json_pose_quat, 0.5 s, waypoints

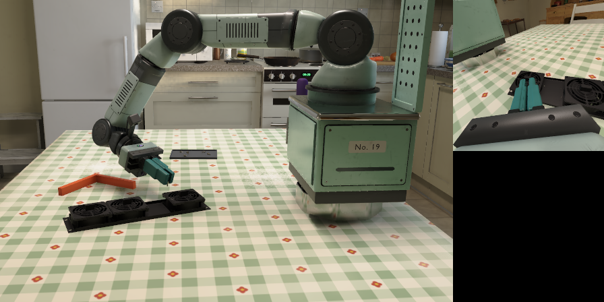R 397 -51 61, -64 70 -31, 73 69 5, 6. Camera 362 1009 400, -10 -96 -25, -100 10 1
{"arm": {"position": [0.397, -0.051, 0.061], "rotation": [0.533, -0.306, -0.748, -0.251], "gripper": 0.006}}

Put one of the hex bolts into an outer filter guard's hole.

{"arm": {"position": [0.405, -0.038, 0.056], "rotation": [0.553, -0.322, -0.727, -0.250], "gripper": 0.000}}
